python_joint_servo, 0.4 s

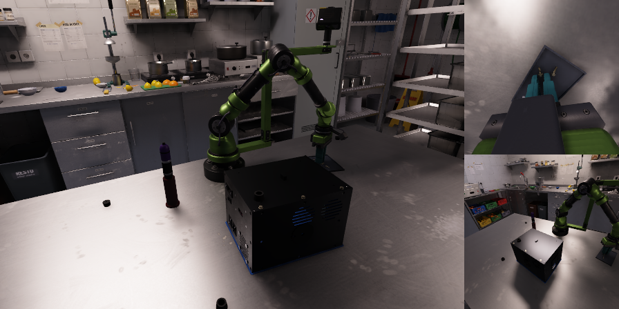R joints -51 38 28 106 -38 49 -126, 120 399 15, 0 0 -100, -44 90 0, 12. Camera 886 -369 524, -83 38 -42, 43 90 -3
arm.servo_j([-0.893, 0.660, 0.484, 1.853, -0.661, 0.856, -2.197])
arm.gripper.move(0.012)

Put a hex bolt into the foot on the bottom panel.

arm.servo_j([-0.897, 0.666, 0.482, 1.849, -0.665, 0.858, -2.200])
arm.gripper.move(0.007)
